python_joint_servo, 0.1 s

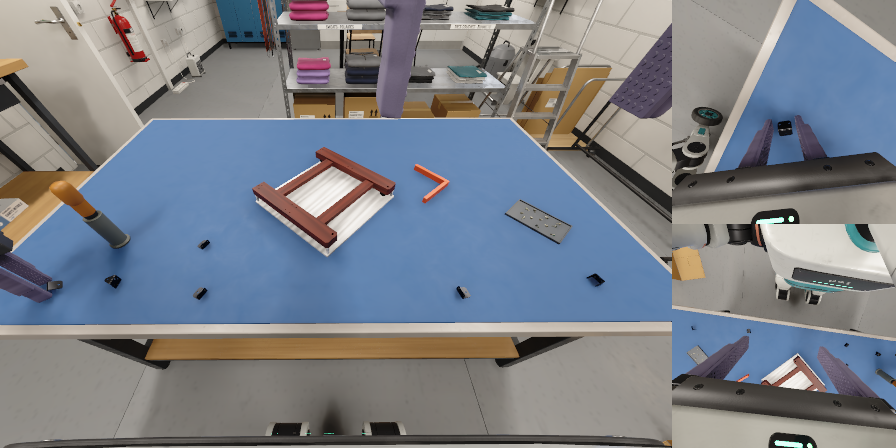R joints 138 27 -79 93 -41 114 -98, 287 -100 478, 0 0 -100, 0 100 0, 128. L joints 87 73 -112 51 -74 70 -77, 406 670 16, 0 0 -100, 79 61 0, 41. Torso joints 319. Base. Camera 148 0 526, 66 0 -75, -1 -100 0
right.servo_j([2.412, 0.469, -1.386, 1.629, -0.711, 1.997, -1.709])
right.gripper.move(0.128)
left.servo_j([1.519, 1.278, -1.957, 0.887, -1.297, 1.230, -1.347])
left.gripper.move(0.041)
torso.move(0.319)
base.move(0.000, 0.000, 0.000)

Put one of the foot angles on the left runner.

left.servo_j([1.517, 1.276, -1.956, 0.880, -1.295, 1.230, -1.352])
left.gripper.move(0.001)
